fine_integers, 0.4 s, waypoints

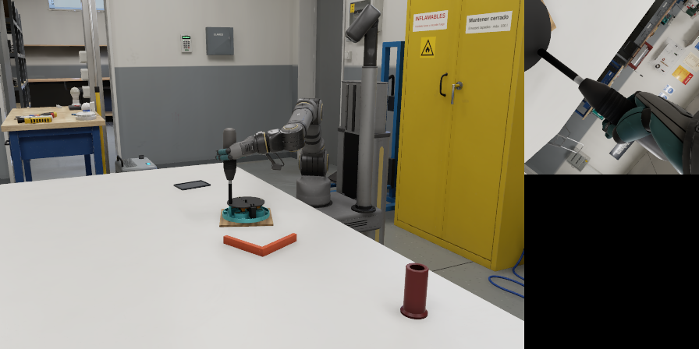R 530 262 187, 47 -86 -21, 88 48 1, 0, tips 14 38 101, 17 42 103, 4 31 101. Base. Camera 971 1521 448, -41 -88 -23, -91 42 -1
53037,26248,18719,9527,15893,-7578,0,1352,3796,10139,1733,4230,10283,420,3129,10094,0,0,0

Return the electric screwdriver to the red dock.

53151,26192,19085,9494,16000,-7653,0,2074,6548,8508,1636,1530,8382,420,3281,10264,19,-24,1
